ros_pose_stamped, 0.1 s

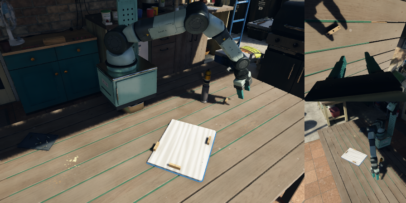R 374 522 87, 7 41 -91, -17 90 39, 57. Camera 930 -479 697, -69 47 -55, 56 83 1
pose: {position: {x: 0.3743, y: 0.5225, z: 0.0873}, orientation: {x: -0.077, y: 0.974, z: 0.207, w: 0.053}}
gripper: {position: 0.0569}

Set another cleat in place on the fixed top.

pose: {position: {x: 0.3303, y: 0.5510, z: 0.0873}, orientation: {x: -0.118, y: 0.971, z: 0.196, w: 0.075}}
